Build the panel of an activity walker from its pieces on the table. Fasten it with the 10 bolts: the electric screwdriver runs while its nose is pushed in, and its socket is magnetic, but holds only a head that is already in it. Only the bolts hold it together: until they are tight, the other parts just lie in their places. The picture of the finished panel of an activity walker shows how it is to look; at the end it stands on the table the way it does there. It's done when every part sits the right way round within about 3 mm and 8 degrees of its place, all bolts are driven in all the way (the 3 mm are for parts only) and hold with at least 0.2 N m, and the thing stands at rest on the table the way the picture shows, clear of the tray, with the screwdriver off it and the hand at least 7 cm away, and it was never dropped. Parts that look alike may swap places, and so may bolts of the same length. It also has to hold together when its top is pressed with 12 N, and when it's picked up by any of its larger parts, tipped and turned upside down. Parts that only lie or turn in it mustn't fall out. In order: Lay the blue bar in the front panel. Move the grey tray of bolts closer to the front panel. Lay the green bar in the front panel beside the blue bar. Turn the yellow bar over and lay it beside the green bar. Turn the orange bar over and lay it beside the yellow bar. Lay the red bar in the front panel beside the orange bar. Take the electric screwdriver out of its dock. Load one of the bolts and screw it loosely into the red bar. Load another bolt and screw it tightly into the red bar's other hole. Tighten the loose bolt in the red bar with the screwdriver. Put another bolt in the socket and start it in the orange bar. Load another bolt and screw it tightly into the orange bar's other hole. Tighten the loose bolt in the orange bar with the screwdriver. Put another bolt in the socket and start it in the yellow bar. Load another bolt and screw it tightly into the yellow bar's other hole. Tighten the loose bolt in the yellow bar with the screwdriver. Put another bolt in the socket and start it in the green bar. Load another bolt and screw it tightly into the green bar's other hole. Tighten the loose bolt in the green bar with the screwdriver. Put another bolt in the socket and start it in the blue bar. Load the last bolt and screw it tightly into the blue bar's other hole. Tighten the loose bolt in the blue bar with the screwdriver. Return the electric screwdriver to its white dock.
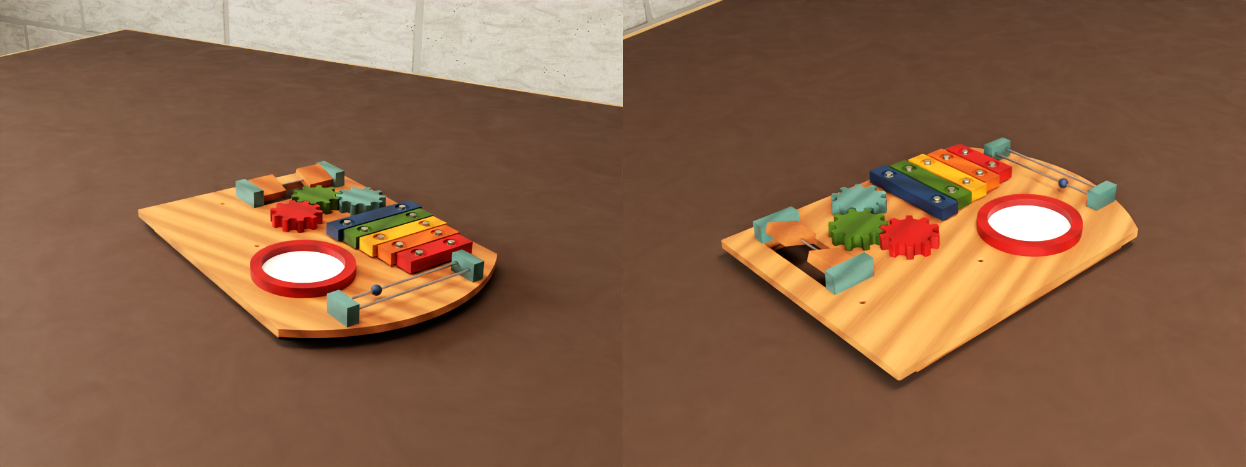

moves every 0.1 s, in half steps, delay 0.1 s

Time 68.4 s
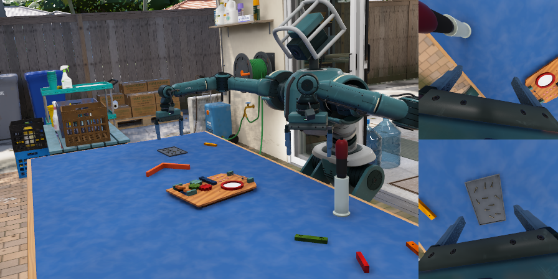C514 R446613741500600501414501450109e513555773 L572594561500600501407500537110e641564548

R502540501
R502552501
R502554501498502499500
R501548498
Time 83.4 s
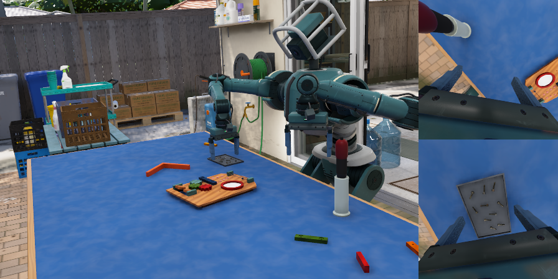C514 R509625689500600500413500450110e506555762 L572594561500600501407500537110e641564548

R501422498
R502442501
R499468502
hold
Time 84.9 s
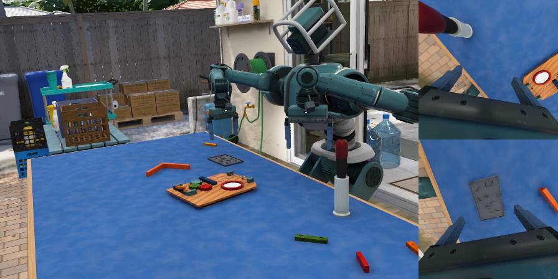C514 R509604689500600500414500450110e508542763 L572587561501600501407500537110e641557548

R500434500e498434499 L500434500e500434500
R500436500e496436500 L500436500e500436500
R500446500e496444500 L500444500e500442500
R500454500e493452501 L500456500e500454500
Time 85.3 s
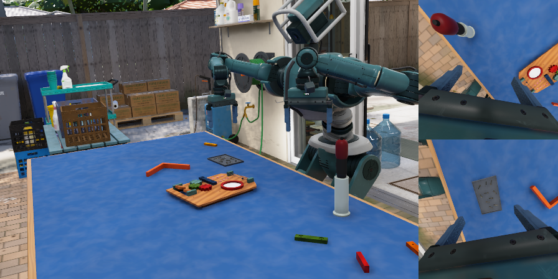C514 R509590689500600500413500450110e509528763 L572574561500600501407500537110e641544548

R500468500e493466501 L500470500e500468500
R500484500 L500486500
L500496500
hold
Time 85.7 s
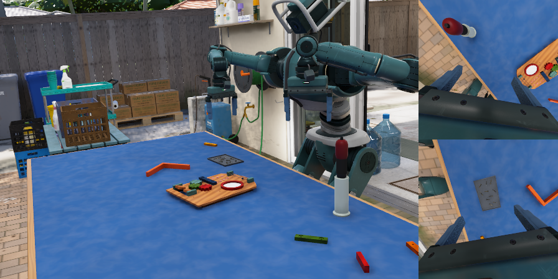C514 R509583689500600500414500450110e508521763 L572567561501600501407500537110e641537548

R500498500
hold
hold
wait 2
B500504500
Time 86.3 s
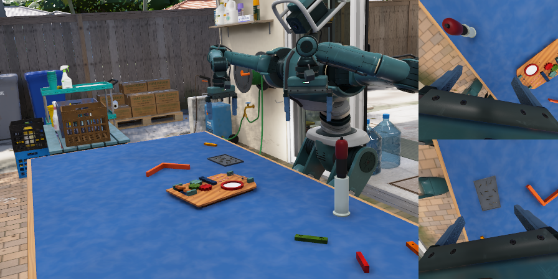C514 R509583689500600500414500450110e508521763 L572567561500600501407500537110e641537548

B500510500
B500518500
B500525500
B499530500
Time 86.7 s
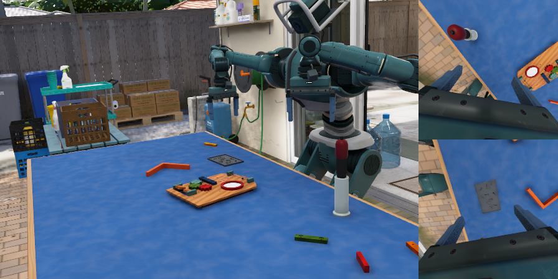C514 R511583684500600500414500450110e510521760 L574567557500600501407500537110e642537544

B499533500
B499534500
B500534500
B500531500
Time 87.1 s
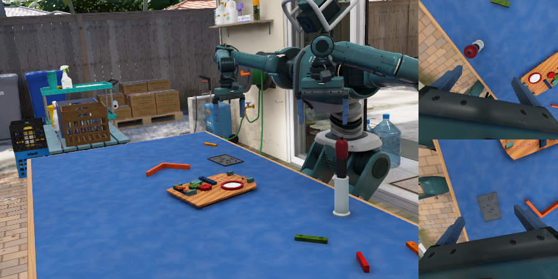C514 R517583672500600500414500450110e515521748 L580567544500600501407500537110e648537532

B500528500
B499523500
B500516500
B500508500
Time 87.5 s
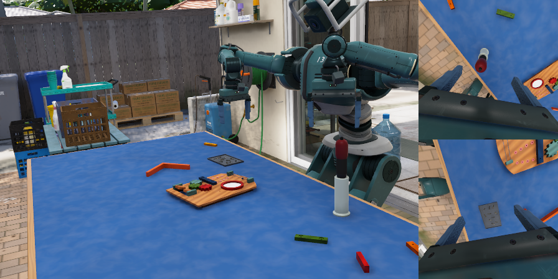C514 R521583661500600500414500450110e520521737 L584567534500600501407500537110e653537521

hold
hold
hold
hold
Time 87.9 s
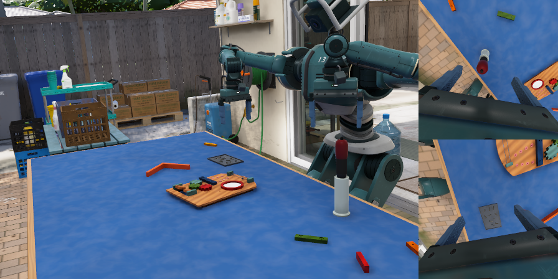C514 R522583661500600500414500450110e521521735 L584567533500600501407500537110e653537520

hold
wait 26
L498506496
L485526482
L473552466
